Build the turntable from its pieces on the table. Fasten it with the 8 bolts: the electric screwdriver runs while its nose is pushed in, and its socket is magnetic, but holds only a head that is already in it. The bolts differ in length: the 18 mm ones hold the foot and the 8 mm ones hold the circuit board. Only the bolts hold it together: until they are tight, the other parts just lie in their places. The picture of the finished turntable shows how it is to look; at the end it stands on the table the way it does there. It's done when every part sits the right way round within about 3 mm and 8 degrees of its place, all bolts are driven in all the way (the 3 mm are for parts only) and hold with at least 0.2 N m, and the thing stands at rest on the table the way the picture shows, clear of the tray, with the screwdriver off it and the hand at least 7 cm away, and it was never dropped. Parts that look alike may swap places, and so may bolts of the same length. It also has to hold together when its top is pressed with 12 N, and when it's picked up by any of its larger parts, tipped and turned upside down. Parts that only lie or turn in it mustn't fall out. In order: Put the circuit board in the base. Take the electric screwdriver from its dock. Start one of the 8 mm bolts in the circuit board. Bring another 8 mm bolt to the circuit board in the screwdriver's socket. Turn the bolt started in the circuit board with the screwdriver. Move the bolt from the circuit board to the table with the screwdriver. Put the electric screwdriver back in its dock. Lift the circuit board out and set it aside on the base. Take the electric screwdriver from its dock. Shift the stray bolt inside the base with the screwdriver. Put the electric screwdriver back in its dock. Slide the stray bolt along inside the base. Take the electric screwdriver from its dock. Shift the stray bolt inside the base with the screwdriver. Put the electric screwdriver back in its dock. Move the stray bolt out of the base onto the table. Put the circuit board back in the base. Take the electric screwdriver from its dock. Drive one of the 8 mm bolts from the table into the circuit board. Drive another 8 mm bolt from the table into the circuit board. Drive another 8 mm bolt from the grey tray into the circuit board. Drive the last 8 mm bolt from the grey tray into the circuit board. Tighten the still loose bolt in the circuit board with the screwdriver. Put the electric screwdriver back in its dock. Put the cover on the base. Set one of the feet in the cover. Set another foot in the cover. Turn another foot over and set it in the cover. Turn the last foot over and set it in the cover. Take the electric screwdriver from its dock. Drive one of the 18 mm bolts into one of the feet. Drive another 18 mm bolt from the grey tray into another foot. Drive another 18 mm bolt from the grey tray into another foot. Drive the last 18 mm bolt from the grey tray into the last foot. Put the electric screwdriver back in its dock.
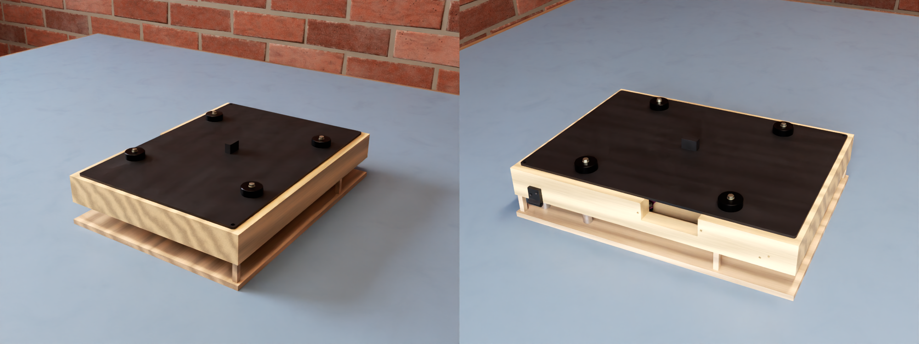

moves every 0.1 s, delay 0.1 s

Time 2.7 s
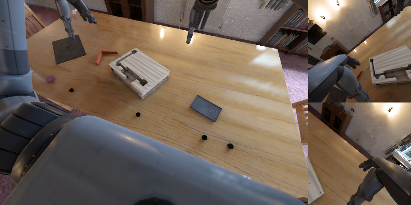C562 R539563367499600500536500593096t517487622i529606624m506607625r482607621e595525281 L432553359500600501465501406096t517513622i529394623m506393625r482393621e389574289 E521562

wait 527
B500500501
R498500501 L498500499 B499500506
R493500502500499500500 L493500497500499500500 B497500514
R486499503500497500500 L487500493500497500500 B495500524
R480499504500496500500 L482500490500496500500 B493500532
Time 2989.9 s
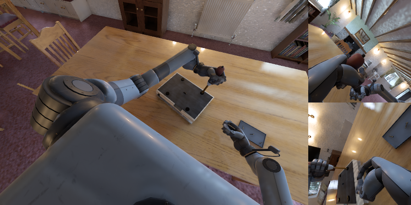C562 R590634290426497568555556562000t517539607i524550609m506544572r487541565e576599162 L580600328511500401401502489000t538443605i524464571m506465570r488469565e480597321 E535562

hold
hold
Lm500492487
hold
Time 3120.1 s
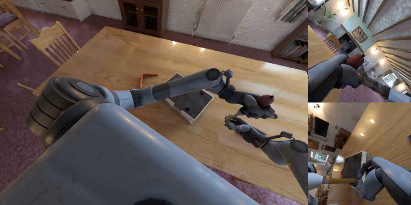C562 R588626291405500532527555579000t517539607i524550609m506544568r487542560e605581174 L590581276510498401401501490000t538442605i524463571m506464570r488468564e474607309 E535562

R499500499t502502500i500497498r500500499 Li500491486m501492489r500490491
R499501499t501501500i500498499 Li500491486m501492489r500490491
Rr500500501 Li500491486m501492488r500490491
R500501500t501500500i500499499m500500501r500499502 Li500491486m501492488r500490491
R500501500m500500502 Li500491486m501492488r500490491
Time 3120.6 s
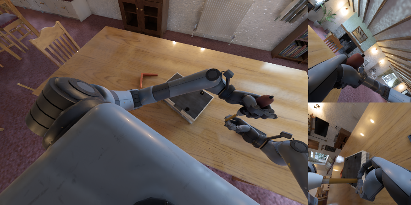C562 R588626291405500532527555579000t517539608i524550609m506544567r487542560e605581174 L590581276510498401401501490000t538442605i524463571m506464570r488468564e474607309 E535562

Rm500500503r500499502 Li500491486m501492489r500490491
R499501499i500500499m500500503r500500502 Li500491486m501492489r500490491
R499502499m500500503r500500503 Li500491486m501492488r500490491
R500503500 Li500491486m501492488r500490491
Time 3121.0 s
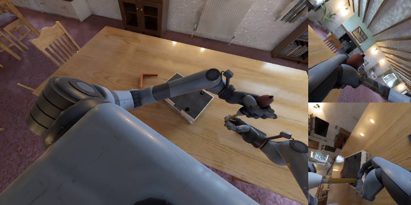C562 R588627291405500532527555579000t518538608i524550609m506544571r487541563e605581174 L590581276510498401401501490000t538442605i524463571m506464570r488468564e474607309 E535562

R500505500i500499500 Li500491486m501492488r500490491
R500507500m500500501 Li500491486m501492489r500490491
R500508500 Li500491486m501492489r500490491
R500510499 Li500491486m501492488r500490491
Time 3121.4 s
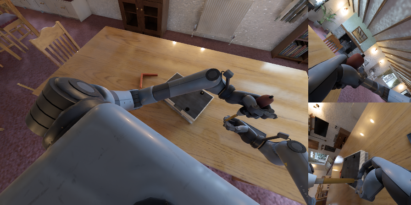C562 R588630291405500532527555579000t518538608i524550609m506544572r487541564e604583175 L590581276510498401401501490000t538442605i524463571m506464570r488468564e474607309 E535562

R500510499t499501500 Li500491486m501492488r500490491
R500509499 Li500491486m501492488r500490491
R503507499 Li500491486m501492488r500490491
R506505498 Li500491486m501492488r500490491
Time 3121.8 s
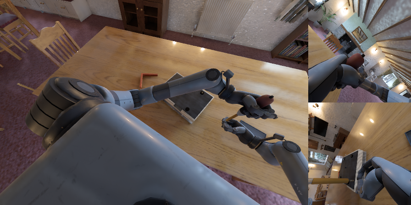C562 R588634290405500532527555579000t517539608i524550609m506544572r487541564e603585176 L590581276510498401401501490000t538442605i524463571m506464570r488468565e474607309 E535562

R505503498 Li500491486m501492488r500490491
R502501499 Li500491486m501492488r500490491
Li500491486m501492488r500490491
Li500491486m501492488r500490491
Li500491486m501492488r500490491
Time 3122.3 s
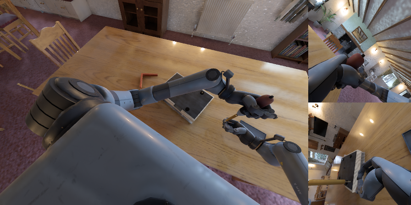C562 R590635290405500532527555579000t517539608i524550609m506544572r487541564e603586176 L590581276510497401401501490000t538442605i524463571m506464570r488468565e474607309 E535562

Li500491486m501492488r500490491
Li500491486m501492488r500490490
Li500491486m501492489r500490490
Li500491486m501492489r500490490
Li500491486m501492489r500490491
Li500491486m501492488r500490491
Li500491486m501492488r500490491
Li500491486m501492488r500490491
Li500491486m501492488r500490491
Li500491486m501492488r500490491
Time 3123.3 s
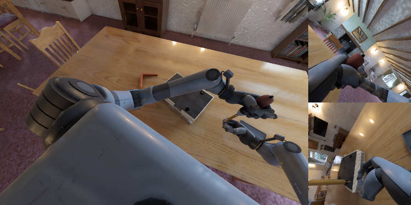C562 R590635290405500532527555579000t517539608i524550609m506544572r487541564e603586176 L590581276510498401401501490000t538442605i524463570m506464570r488468564e474607309 E535562

Li500491486m501492489r500490491
Li500491486m501492489r500490490
Li500491486m501492488r500490490
Li500491486m501492488r500490490
Li500491486m501492488r500490491
Li500491486m501492489r500490491
Li500491486m501492489r500490491
Li500491486m501492488r500490491
Li500491486m501492488r500490491
Li500491486m501492488r500490491
Li500491486m501492489r500490491
Li500491486m501492489r500490490
Li500491486m501492488r500490490
L499499500i500491486m501492488r500490490
L495499503i500491486m501492489r500490491
L488500507i500491486m501492489r500490491
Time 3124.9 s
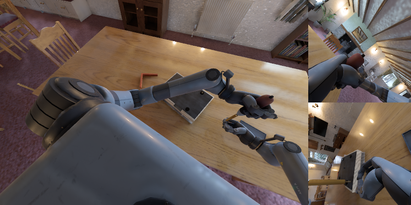C562 R590635290405500532527555579000t517539608i524550609m506544572r487541564e603586176 L590581276510498401401501490000t538442605i524463570m506464570r488468564e473607309 E535562

L479501513i500491486m501492489r500490491
L470500517i500491486m501492488r500490491
L463501522i500491486m501492488r500490491
L461501523i500491486m501492488r500490491
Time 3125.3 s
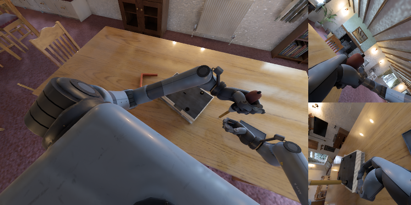C562 R590635290405500532527555579000t517539608i524550609m506544572r487541564e603586176 L579581282511498401401501489000t538442605i524463570m506464570r488468564e462608310 E535562

L459502524i500491486m501492489r500490490
L460503524i500491486m501492489r500490490
L461506524i500491486m501492489r500490490
L464508522i500491486m501492489r500490491
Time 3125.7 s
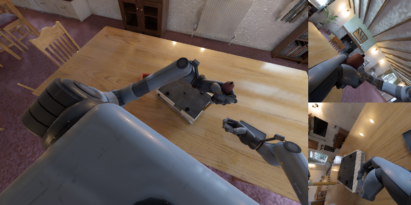C562 R590635290405500532527555579000t517539608i524550609m506544572r487541564e603586176 L562583293511498401401501489000t538442605i524463570m506464570r488468564e448608308 E535562

L472511516i500491486m501492489r500490491
L482513510i500491486m501492489r500490491
L492516505i500491486m501492488r500490491
L498518502501501500500i500491486m501492488r500490491
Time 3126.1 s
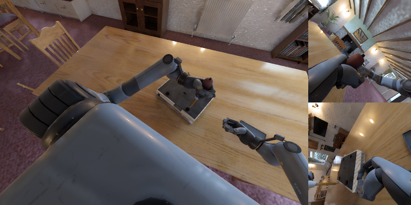C562 R590635290405500532527555579000t517539608i524550609m506544572r487541564e603586176 L552587299511498401401501489000t538442605i524463570m506464570r488468564e442608306 E535562

L501514501i500491486m501492489r500490491
L501508501i500491486m501492489r500490491
L500504500i500491486m501492489r500490491
Li500491486m501492488r500490491
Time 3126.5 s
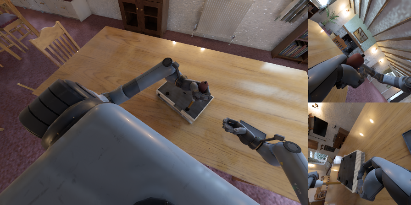C562 R590635290405500532527555579000t517539608i524550609m506544572r487541564e603586176 L551594300510498401401501490000t538442605i524463570m506464570r488468564e442609305 E535562

Li500491486m501492488r500490491
Li500491486m501492489r500490490
Li500491486m501492489r500490490
Li500491486m501492489r500490491
Li500491486m501492489r500490491
Li500491486m501492489r500490491
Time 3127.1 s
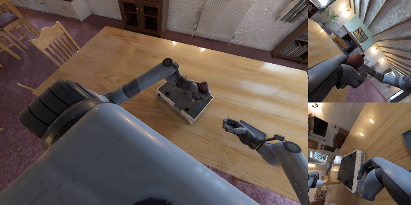C562 R590635290405500532527555579000t517539608i524550609m506544572r487541564e603586176 L551594300510498401401501490000t538442605i524463570m506464570r488468564e442609305 E535562

Li500491486m501492488r500490491
Li500491486m501492488r500490491
Li500491486m501492489r500490491
Li500491486m501492489r500490490
Li500491486m501492489r500490490
Li500491486m501492488r500490490
Li500491486m501492488r500490491
Li500491486m501492489r500490491
Li500491486m501492489r500490491
Li500491486m501492489r500490491
Li500491486m501492489r500490491
Li500491486m501492489r500490491
Li500491486m501492489r500490491
Li500491486m501492489r500490491
Li500491486m501492489r500490491
Li500491486m501492488r500490490
Li500491486m501492488r500490490
Li500491486m501492489r500490490
Li500491486m501492489r500490491
